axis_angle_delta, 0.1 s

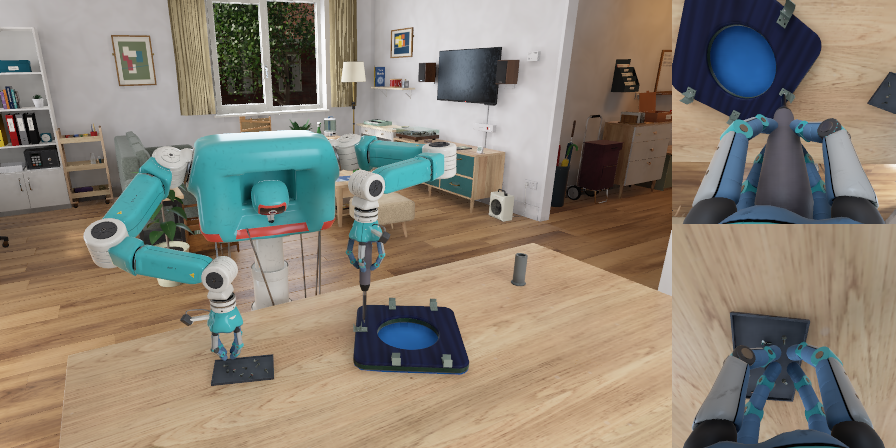R 429 -179 43, 0 0 -100, -67 74 0, 14, tips 0 -14 123, 14 0 123, 0 14 123, -13 0 123. L 419 186 220, -2 -1 -100, 82 -57 -1, 22, tips 0 18 122, 18 0 122, 0 -18 122, -18 0 122. Base. Camera 1447 -210 703, -91 28 -32, 30 95 -2

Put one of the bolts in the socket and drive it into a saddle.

right position: 0.0 0.0 -1.3; gripper: 1.4; thumb: 0.0 0.0 0.0; index: 0.0 0.0 0.0; middle: 0.0 0.0 0.0; ring: 0.0 0.0 0.0
left position: 0.2 0.1 -0.5; gripper: 0.7; thumb: -0.1 -3.0 -2.4; index: -4.1 -0.3 -3.8; middle: -0.2 4.3 -4.5; ring: 4.3 -0.3 -4.0
base: 0.0 0.0 0.0
